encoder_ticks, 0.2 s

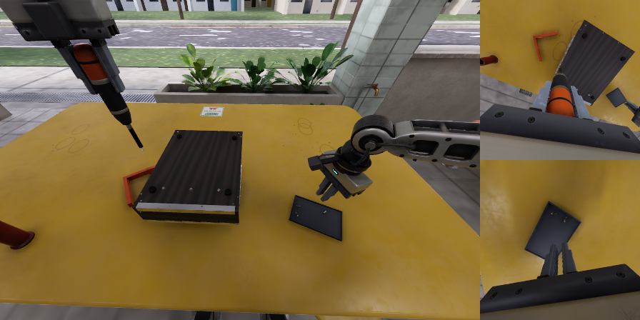R joints 95 62 -108 119 -93 73 -53, 374 -237 88, 0 7 -100, 94 33 3, 10. L joints 124 49 -97 91 -67 108 -125, 435 255 365, 1 0 -100, 19 -98 0, 34. Torso joints 365. Base. Head 0 45. Camera 121 0 480, 71 0 -71, 0 -100 0
3127,2757,815,3406,991,2879,1447,10,3462,2600,944,3078,1286,3276,626,34,365,0,0,2048,2048,2561

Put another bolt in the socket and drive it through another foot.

3117,2740,780,3436,881,2910,1485,10,3456,2644,946,3074,1262,3290,570,24,365,0,0,2048,2050,2561
